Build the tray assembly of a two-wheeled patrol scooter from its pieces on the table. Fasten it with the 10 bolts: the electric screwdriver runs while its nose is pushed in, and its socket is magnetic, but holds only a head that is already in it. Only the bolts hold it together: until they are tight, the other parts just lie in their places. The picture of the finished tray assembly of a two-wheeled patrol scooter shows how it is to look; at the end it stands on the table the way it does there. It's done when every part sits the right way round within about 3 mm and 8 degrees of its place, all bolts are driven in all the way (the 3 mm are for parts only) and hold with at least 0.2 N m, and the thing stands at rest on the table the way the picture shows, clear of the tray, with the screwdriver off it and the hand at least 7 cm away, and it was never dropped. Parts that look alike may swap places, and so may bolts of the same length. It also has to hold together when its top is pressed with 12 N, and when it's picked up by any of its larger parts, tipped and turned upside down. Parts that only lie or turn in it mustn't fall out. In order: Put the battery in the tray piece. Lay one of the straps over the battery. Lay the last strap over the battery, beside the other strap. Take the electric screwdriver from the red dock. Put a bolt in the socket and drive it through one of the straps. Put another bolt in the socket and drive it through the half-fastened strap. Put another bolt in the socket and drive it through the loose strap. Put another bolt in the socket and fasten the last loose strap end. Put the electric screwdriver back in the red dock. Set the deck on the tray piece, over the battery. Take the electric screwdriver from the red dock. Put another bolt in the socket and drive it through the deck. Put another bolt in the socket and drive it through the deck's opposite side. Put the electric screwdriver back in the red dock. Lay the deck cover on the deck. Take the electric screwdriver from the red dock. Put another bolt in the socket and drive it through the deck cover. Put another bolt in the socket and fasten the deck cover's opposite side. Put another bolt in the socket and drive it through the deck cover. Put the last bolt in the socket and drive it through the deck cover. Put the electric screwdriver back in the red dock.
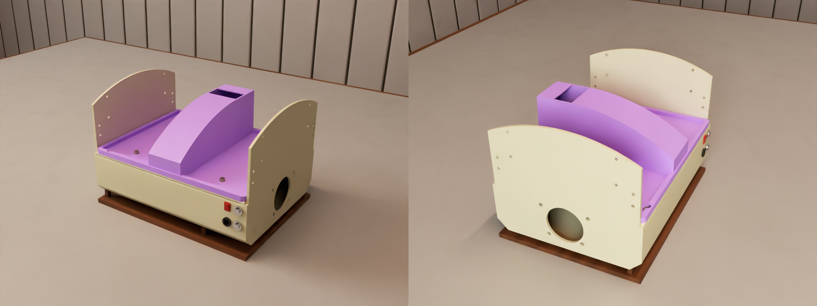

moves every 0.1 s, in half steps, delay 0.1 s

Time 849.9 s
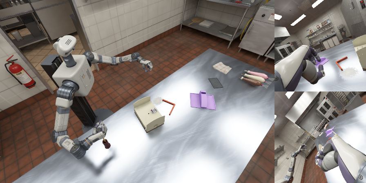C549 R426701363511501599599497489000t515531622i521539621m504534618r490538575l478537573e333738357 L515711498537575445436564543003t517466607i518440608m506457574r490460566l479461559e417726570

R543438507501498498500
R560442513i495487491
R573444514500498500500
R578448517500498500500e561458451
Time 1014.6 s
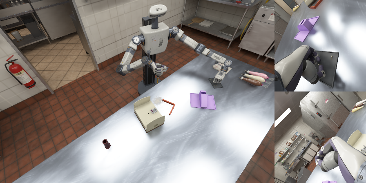C549 R546673458595498468468496405000t515530622i520538620m505536619r490539574l478537572e445721522 L693768508500600500571500570004t518467607i518440607m507456574r490460566l479461560e659709580

L500502500
hold
hold
hold
Li500499501
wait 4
Lt500495500i500504501
hold
Li501505500
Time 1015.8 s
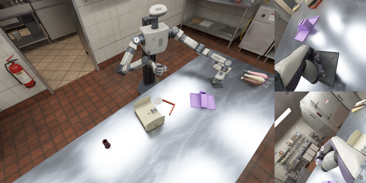C549 R546673458595498468468496405000t515530622i520538620m505536619r490539574l478537572e445721522 L693768507500600500571500570001t518465607i518441608m507456574r490460566l479461560e659709580

Li501505500
Lt500499500i501505500
Lt500499500i500504500
Lt500497500
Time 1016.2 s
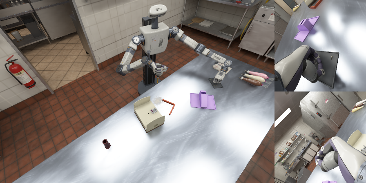C549 R546673458595498468468496405000t515530622i520538620m505536619r490539574l478537572e445721522 L693768508500600500571500570000t518462607i519447608m507456574r490460566l479461560e659709580

Lt500496500i499500500
Lt500499499i500501500m500500499r500500499l500500499
Lm500500498r500500498
Lt500500499m500500499r500500499
